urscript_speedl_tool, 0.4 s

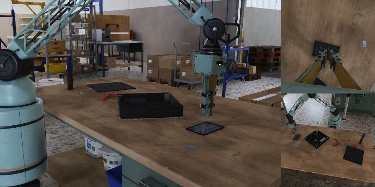R 284 330 1143, -2 100 1, -70 0 -71, 11. Base. Camera 419, 0 22 98, 100 0 0

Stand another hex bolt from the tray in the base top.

speedl(in_tool([0.072, 0.009, 0.083, -0.01, 0.01, 0.15]), a=5)
rq_move(239)
set_base([0.000, 0.000, 0.000])
